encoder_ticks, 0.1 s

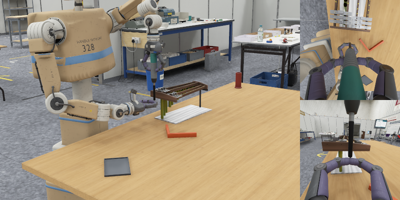R joints 7 6 -43 80 -23 13 94, 352 104 122, 42 91 0, 91 -42 0, 0, tips 0 -7 130, 0 4 130. L joints 126 9 -116 108 -58 26 -2, 350 102 270, 0 -5 -100, 98 -19 1, 24, tips 0 22 130, 0 -18 131. Torso joints 533. Base. Camera 1116 -1538 640, -42 87 -27, 90 43 -3
2127,2119,1563,2955,1783,2193,3118,0,0,-7,130,0,4,130,3478,2154,729,3275,1393,2348,2027,24,0,22,130,0,-18,131,533,0,0,2048

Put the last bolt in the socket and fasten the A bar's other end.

2128,2118,1563,2954,1783,2194,3118,0,0,-6,129,0,2,129,3476,2156,728,3275,1394,2346,2025,9,0,10,125,0,3,118,533,0,0,2048
